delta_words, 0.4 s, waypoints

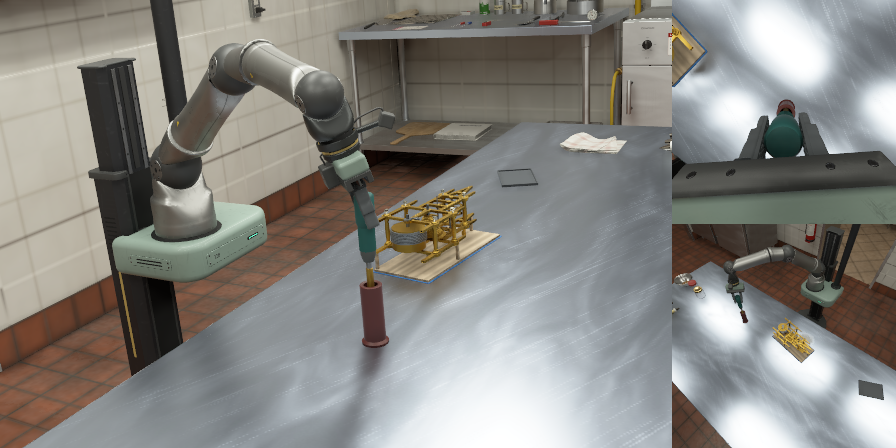R 12 451 1358, 27 96 7, 24 0 -97, 35. Base. Camera 1443, -3 32 95, 100 9 0

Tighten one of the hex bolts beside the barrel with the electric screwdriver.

R left 3 up 61 tipaway 0 close 10 B500500500
